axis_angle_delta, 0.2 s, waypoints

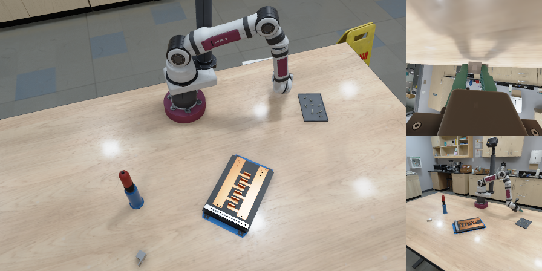R -49 458 23, -74 46 -50, -52 -85 -1, 21. Camera 839 -153 972, -57 15 -81, 29 96 -2

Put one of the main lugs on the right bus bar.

position: 1.6 0.1 1.4; rotation: 0.67 -0.74 0.00 3.5; gripper: 0.0
